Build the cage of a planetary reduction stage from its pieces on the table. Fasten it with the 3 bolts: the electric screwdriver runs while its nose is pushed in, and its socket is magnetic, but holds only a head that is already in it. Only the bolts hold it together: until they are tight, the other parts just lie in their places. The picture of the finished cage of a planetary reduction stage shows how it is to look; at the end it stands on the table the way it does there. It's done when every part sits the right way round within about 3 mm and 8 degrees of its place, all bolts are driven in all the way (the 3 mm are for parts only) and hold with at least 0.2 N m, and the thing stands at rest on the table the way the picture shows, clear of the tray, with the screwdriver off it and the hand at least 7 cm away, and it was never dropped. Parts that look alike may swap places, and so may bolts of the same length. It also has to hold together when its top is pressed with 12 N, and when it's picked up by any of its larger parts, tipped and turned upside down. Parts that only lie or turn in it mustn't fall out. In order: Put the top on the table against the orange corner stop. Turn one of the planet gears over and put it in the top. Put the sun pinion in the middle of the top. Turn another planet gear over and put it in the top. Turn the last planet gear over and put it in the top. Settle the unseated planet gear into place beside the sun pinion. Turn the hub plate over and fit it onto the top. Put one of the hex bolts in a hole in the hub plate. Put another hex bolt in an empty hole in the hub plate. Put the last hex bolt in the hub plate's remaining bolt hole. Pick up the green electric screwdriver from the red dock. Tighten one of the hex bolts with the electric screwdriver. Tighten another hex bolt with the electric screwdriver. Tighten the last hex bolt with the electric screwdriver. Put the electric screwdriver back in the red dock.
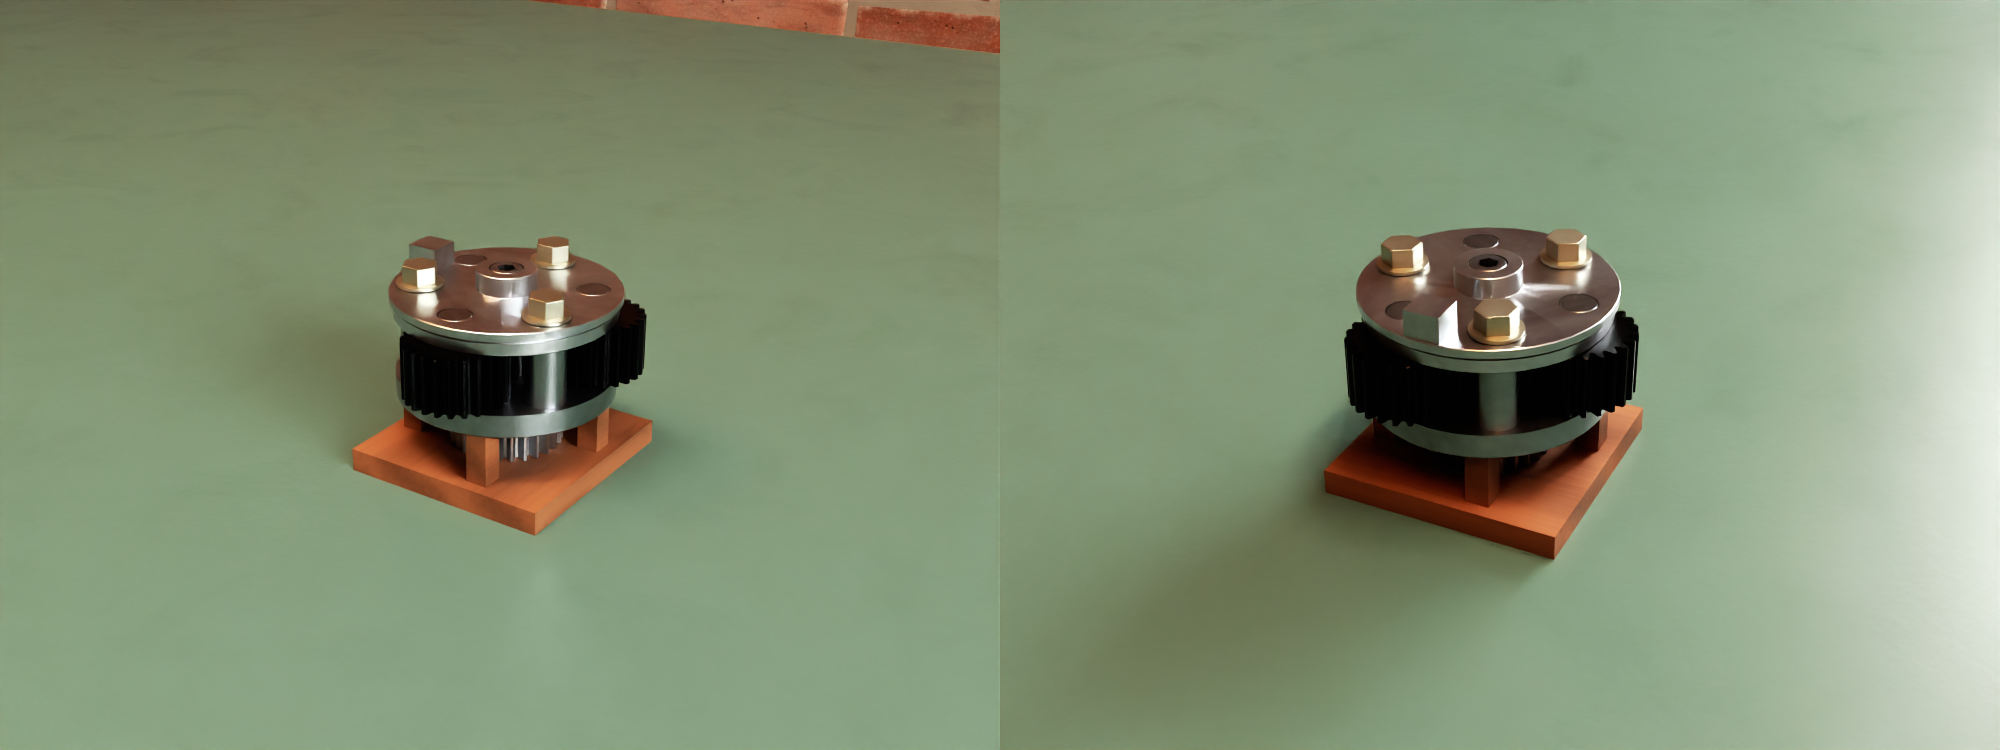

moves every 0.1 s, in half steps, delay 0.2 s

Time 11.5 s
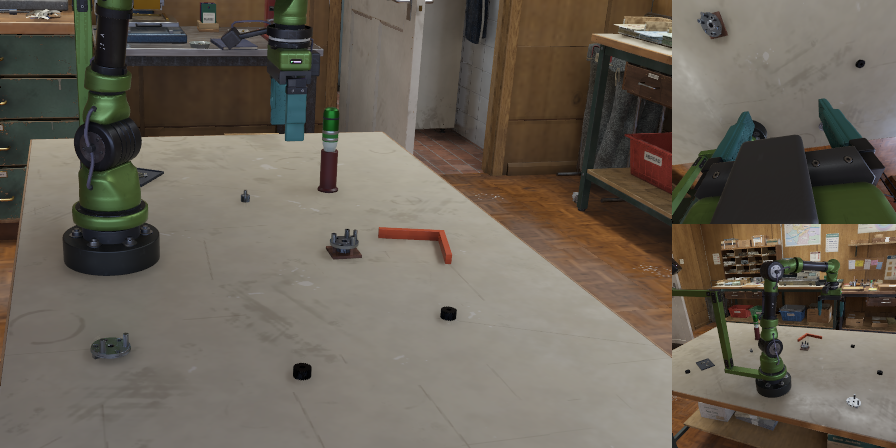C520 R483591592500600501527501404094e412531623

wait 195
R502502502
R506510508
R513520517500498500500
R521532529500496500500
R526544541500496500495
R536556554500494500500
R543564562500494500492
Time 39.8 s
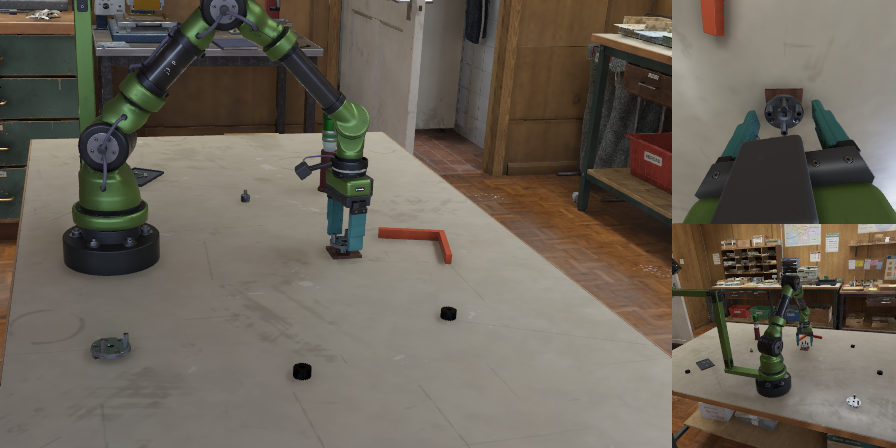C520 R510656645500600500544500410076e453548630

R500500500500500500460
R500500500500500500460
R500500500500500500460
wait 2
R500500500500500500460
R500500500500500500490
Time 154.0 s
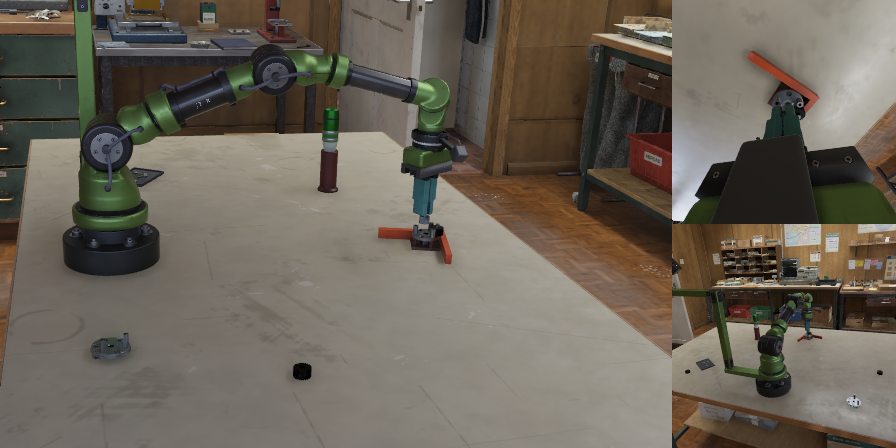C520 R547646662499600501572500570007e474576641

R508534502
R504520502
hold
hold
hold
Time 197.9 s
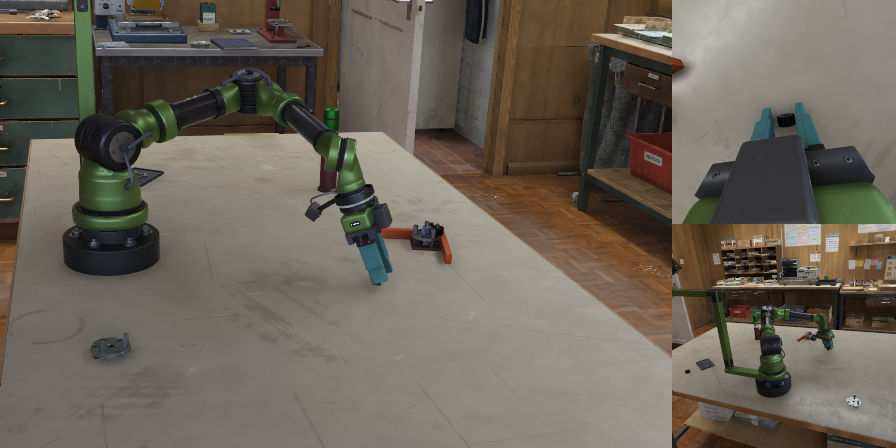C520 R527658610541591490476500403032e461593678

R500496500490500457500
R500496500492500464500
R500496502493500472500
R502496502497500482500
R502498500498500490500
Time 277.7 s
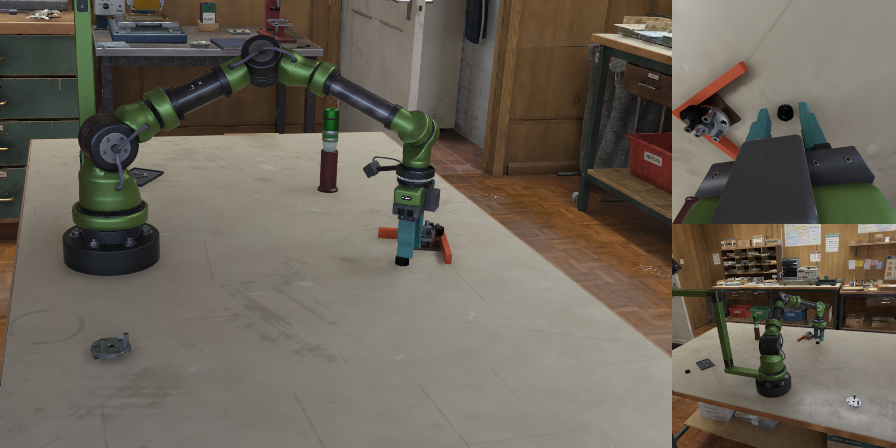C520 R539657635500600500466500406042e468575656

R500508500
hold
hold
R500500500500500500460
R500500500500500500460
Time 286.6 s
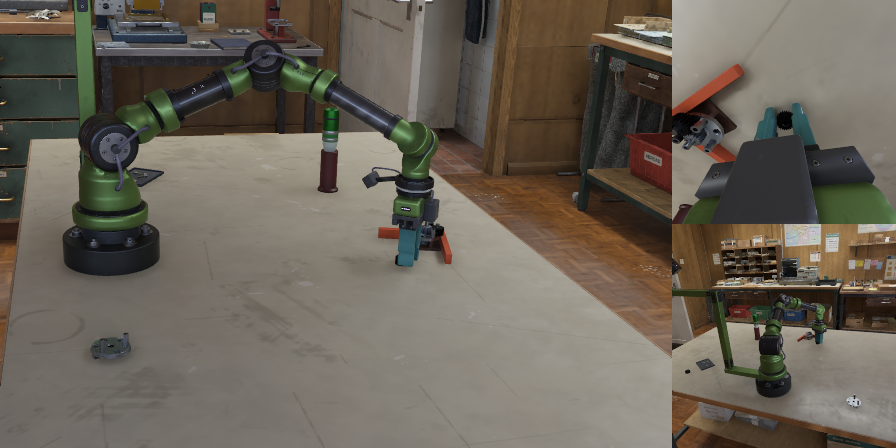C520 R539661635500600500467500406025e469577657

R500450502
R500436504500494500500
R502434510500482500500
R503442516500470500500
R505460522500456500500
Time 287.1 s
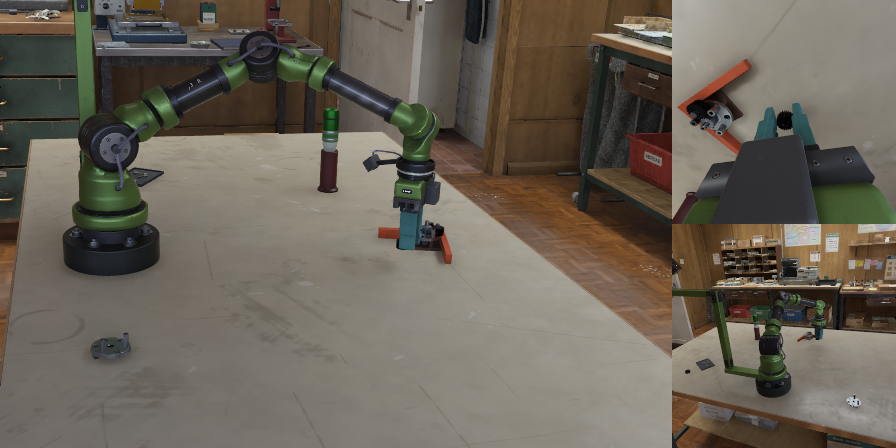C520 R539651635500600500468500405025e467572656

R505476528500444500500e496492498
R505490532500436500500
R505498532500434502500
R505500530500434500500
R503500532500434500500
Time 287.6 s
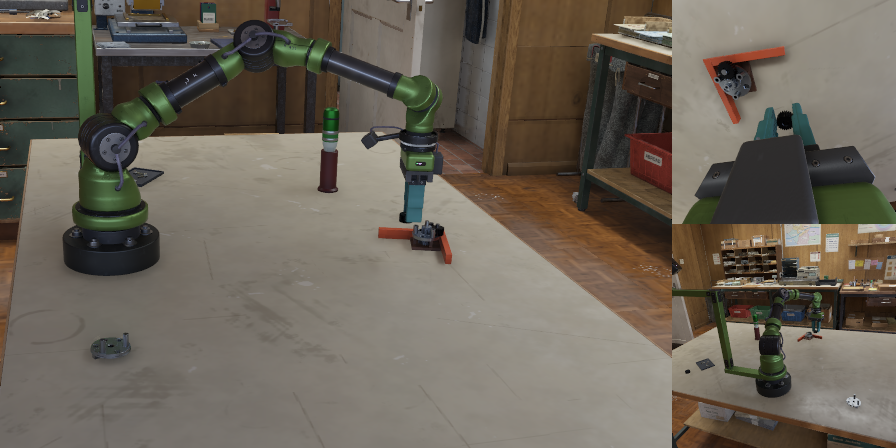C520 R540641642500600500511500401025e465568655

R503500532500434500500
R505500530500436500500
R507500530500436500500
R507500532500434500500e504506502
R505502532500434500500
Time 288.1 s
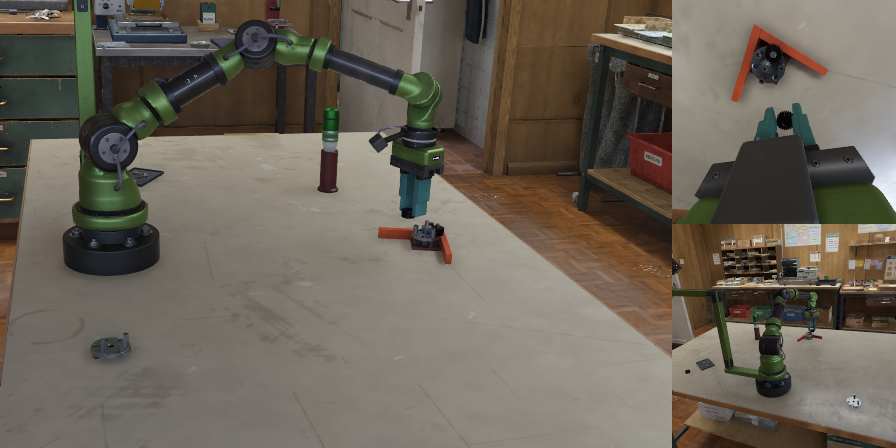C520 R541642650500600500567500425025e465568653

R502500534500434500500
R502500534500434500500
R504500534500434500500
R506500534500434500500
R504500534500434500500
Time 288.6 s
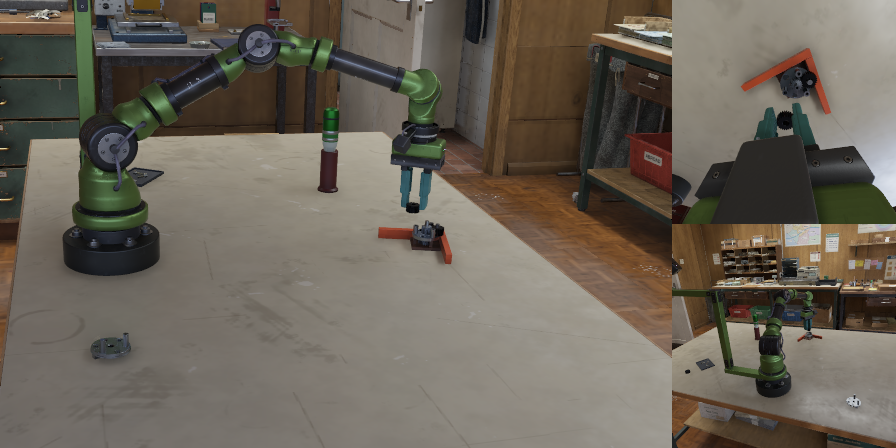C520 R543642659500600500598500478025e466569653

R505504532500436500500
R505512530500442500500
R503520524502454500500
R501526514500466500500
R500528506500482500500
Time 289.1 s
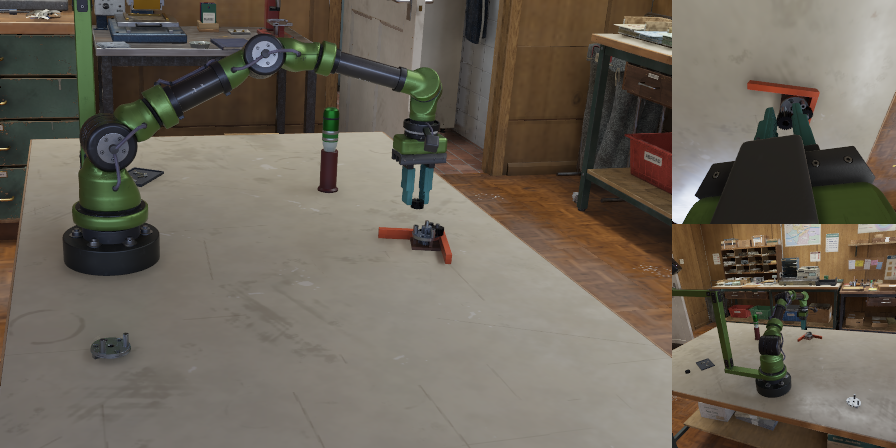C520 R544643668500600500593500536025e468573653

R500524504
hold
R500504500
hold
hold
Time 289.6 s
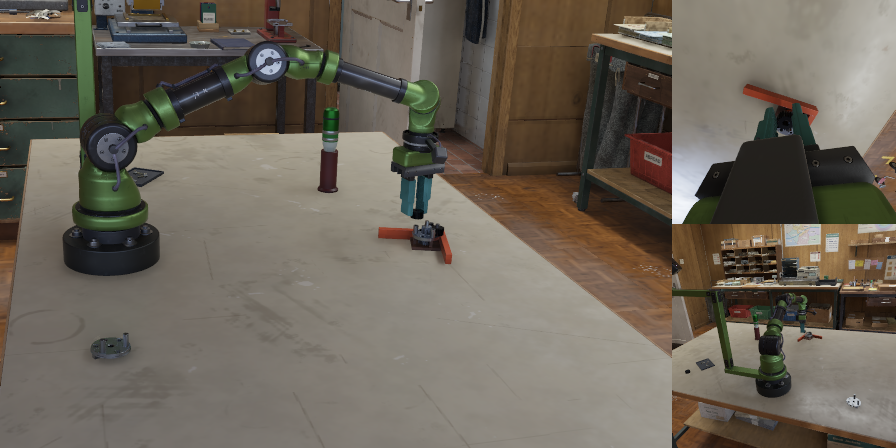C520 R544649670500600500586500551025e470575654

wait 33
R502506498
R506514498
R506518498
R504512498
hold
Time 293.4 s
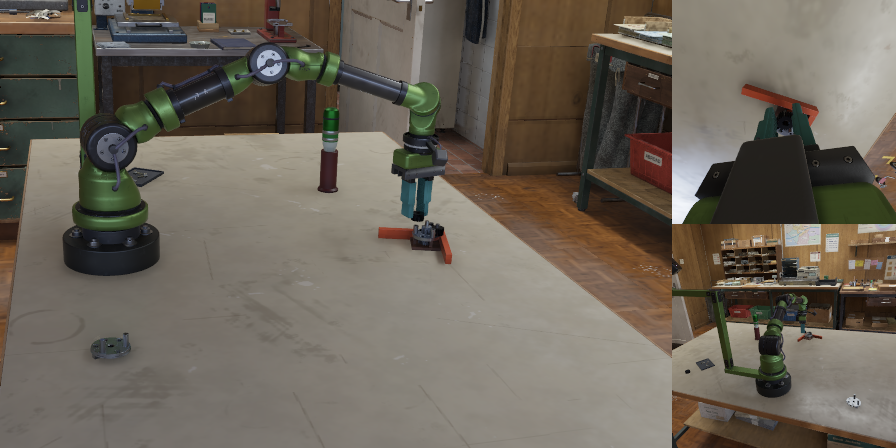C520 R545650670499600500586500550025e470576654

hold
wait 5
R502508496
R504516492
R504518492
hold
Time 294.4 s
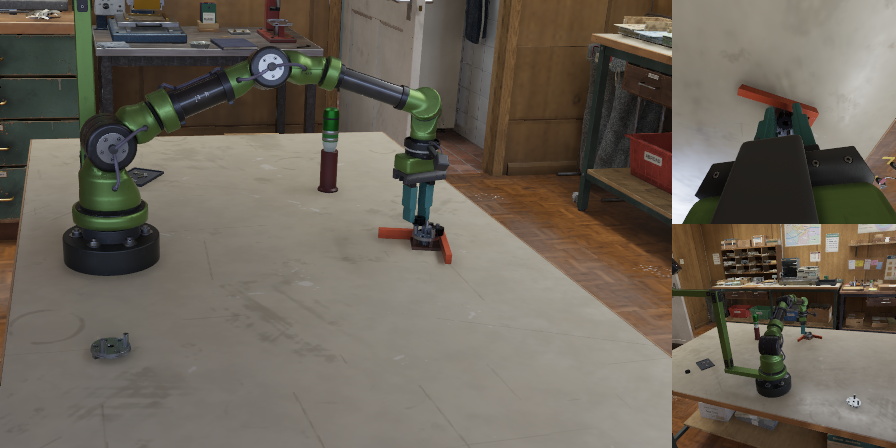C520 R545652669500600500586500550025e471578653

hold
R502502498
hold
hold
hold
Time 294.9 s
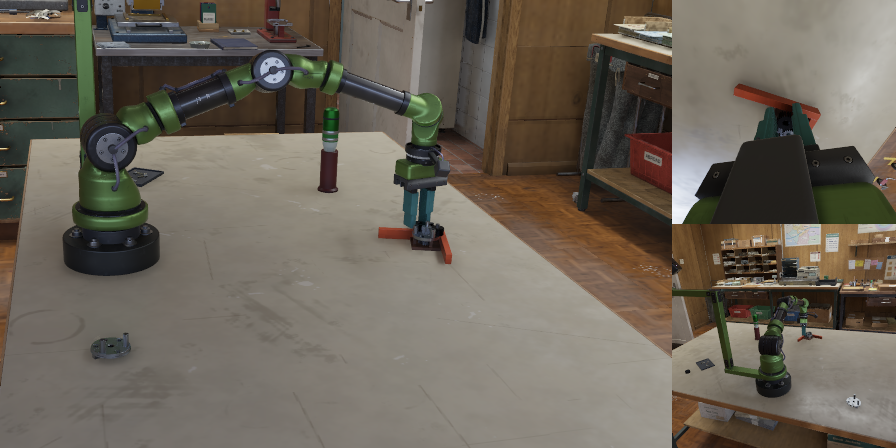C520 R546655668499600500586500550025e472579653

hold
hold
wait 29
R500502500500498500514
R500502500500498500508
R500502500500500500500
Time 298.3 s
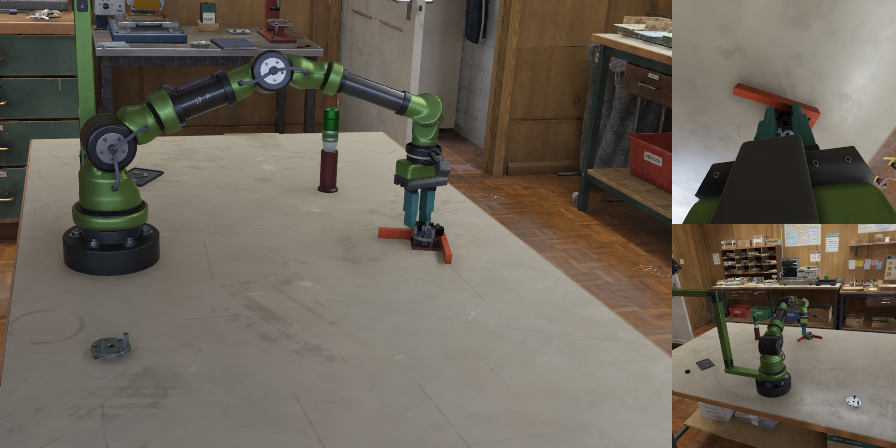C520 R546655668500600500586500551025e472579653

hold
hold
hold
hold
hold
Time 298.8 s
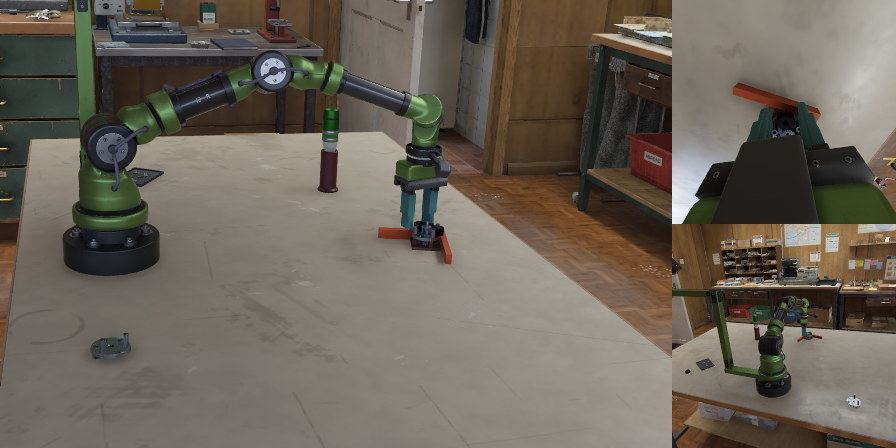C520 R546655668500600500586500551039e472579653

hold
hold
R500496500
R500488498
R502478498
R502470498
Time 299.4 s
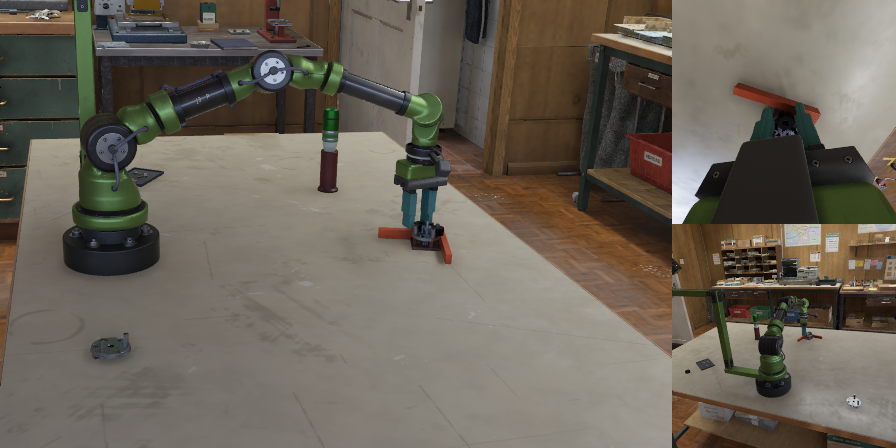C520 R546654668499600500586500551033e472579653

R500470500
R498478500
R498488500
hold
hold
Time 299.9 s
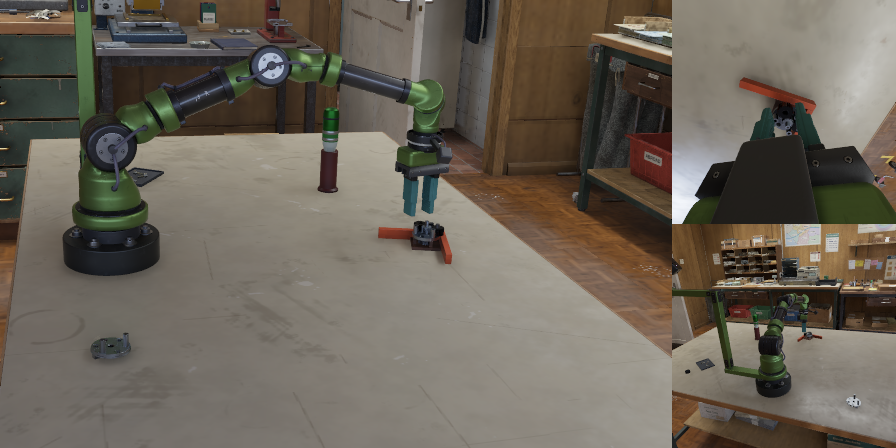C520 R546648668500600500586500551033e471577652

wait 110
R498494504
R496486510
R485482525500504500500
R472484545502506500505
R459490566502508500500
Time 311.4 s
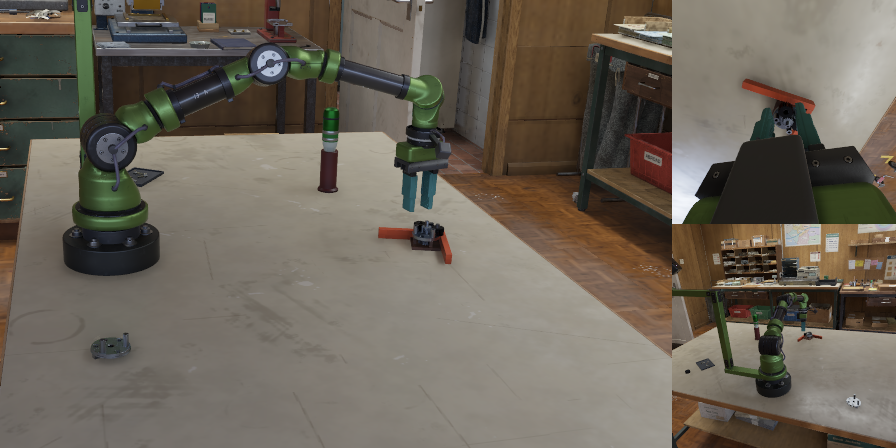C520 R545646669500600500586500551033e470576653

R448492578502510500503
R438496585504512500500
R432500587504512500500
R428502585504512502500
R424502583504514502500
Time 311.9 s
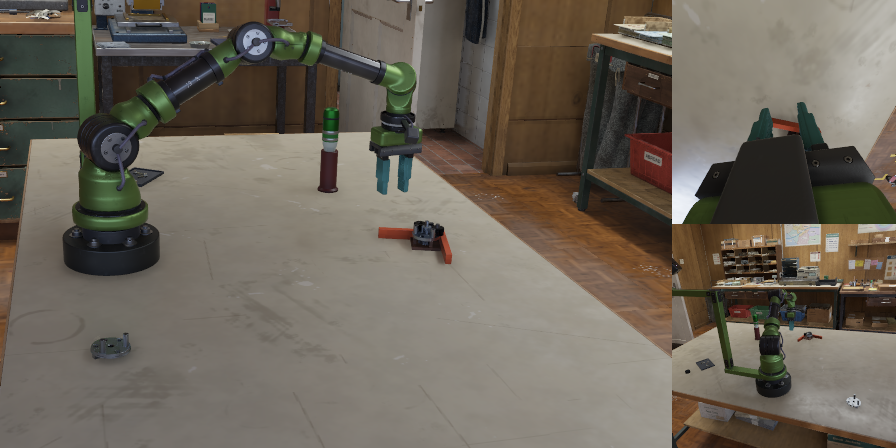C520 R532643689500600503591499542038e462568660

R420502578504514502500
R419502574504512502500
R417502570504512500500
R413500566504514500503
R407498562504514502500
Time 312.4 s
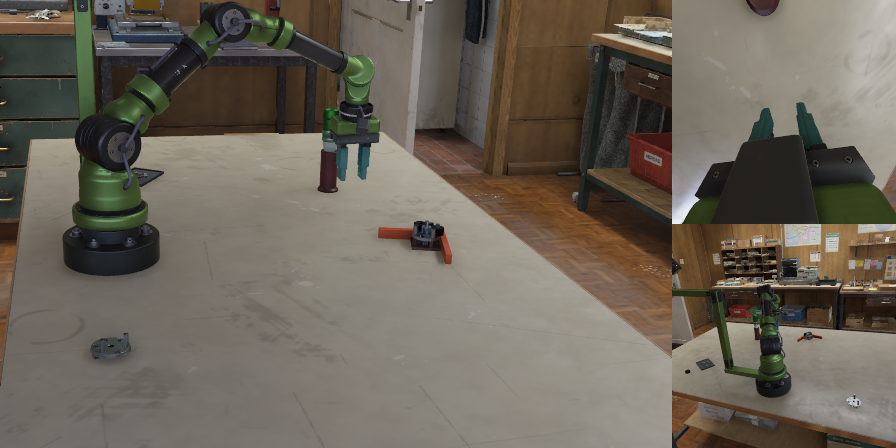C520 R511644710499600506595499531036e450561668

R405498558504514502504
R403500554504514502500e443478517
R406500550504514502500
R404500546504514502500
R402500544504514502500
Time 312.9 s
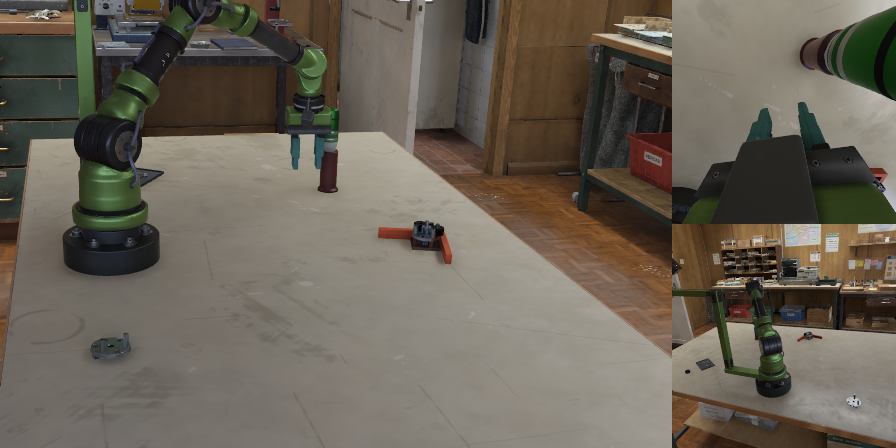C520 R486644726499600510598499518040e435554673

R400500543504514502500
R400500543504514500505e468484495
R400500541504514500500e481484487
R400496539504514500500e482488489
R396496537504516500500e480490495
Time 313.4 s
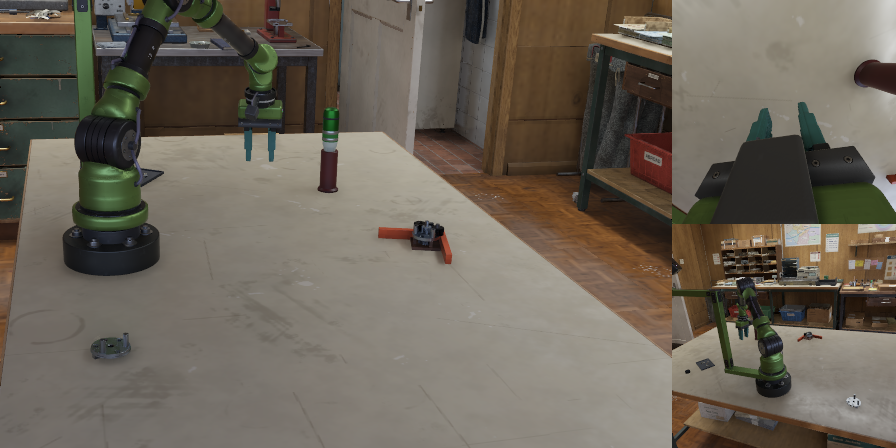C520 R459644738500599513600499505040e422549674

R394498537504516500505e482494499
R396498537504516500497e484498503
R396498537504514500500e482502507
R394498531504514500500e482504509
R395498525504516500500e482504509
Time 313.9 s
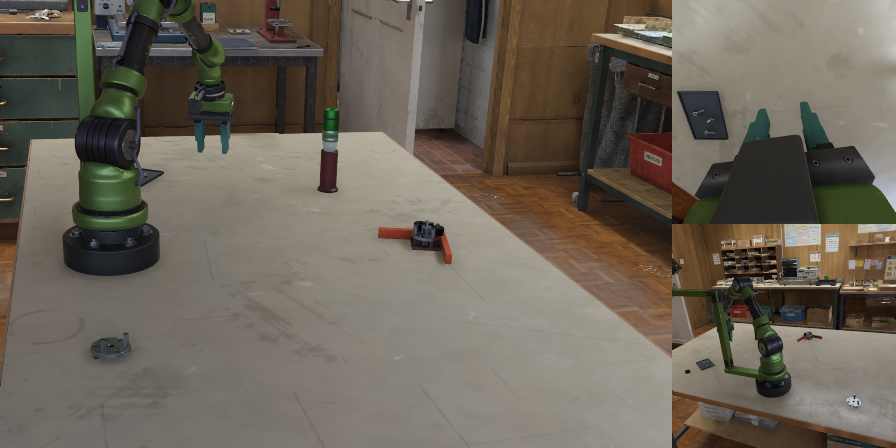C520 R431643748503599517600499491045e417547673

R395498519504516500500e482504509
R393498515504516500500e479506511
R389498511504516500500
R390500507504514500500
R390502499506514500500
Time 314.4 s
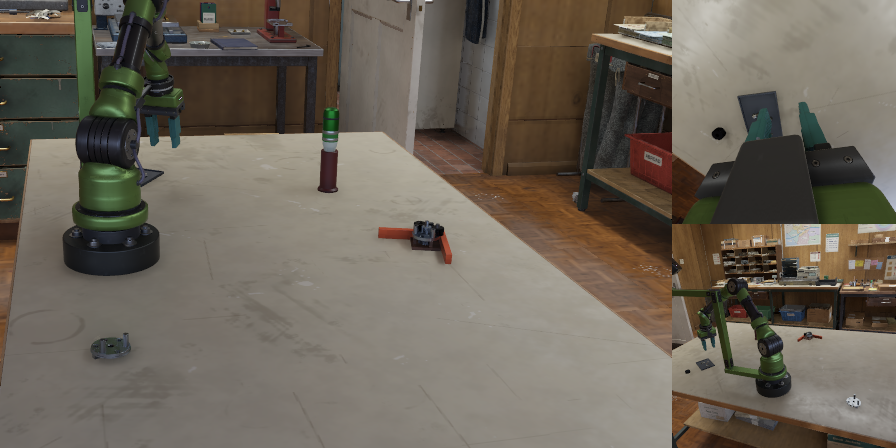C520 R403643753506598519597499477042e412548675

R392500493506514500500e503522524
R398506487504514500500e505530530
R409512486504514500500e502536536
R426526489504512500500e502542538
R448540494504508500500e504546538
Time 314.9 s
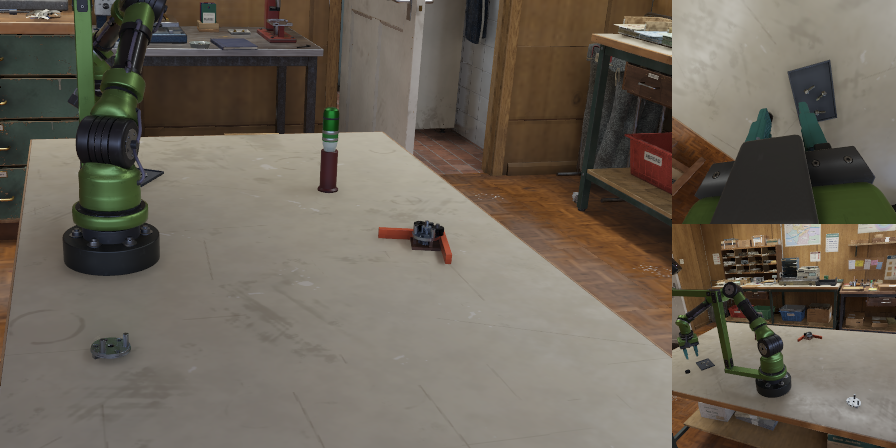C520 R374644752509597522594499465042e410553682

R470542497e507540530
R488534497
R498520500
hold
hold
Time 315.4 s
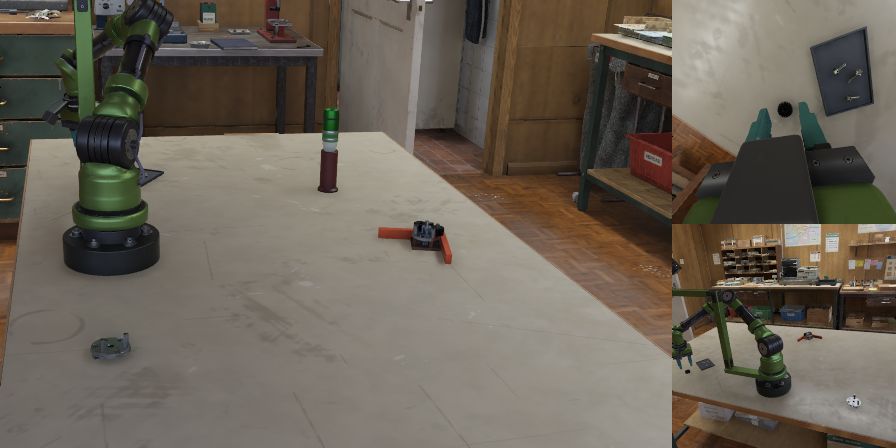C520 R364653750510597523592500460042e410563690

hold
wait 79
R500502500498502504500e512510505
R500502500496506508500
R500504502491508514500e530524511
R498506500485510519500
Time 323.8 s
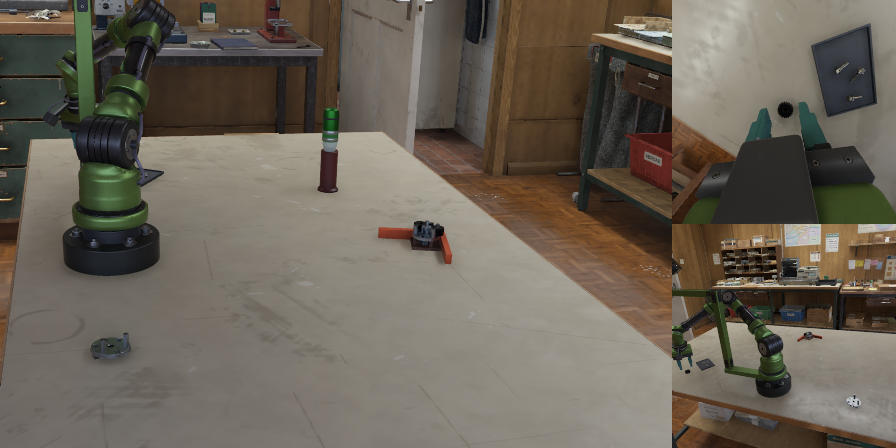C520 R364653750509597522591501459042e411564691

R500508498481514525500
R496508498477516529500e541540514
R496508498472516533500
R498508498470514533500
R500506498469512531500
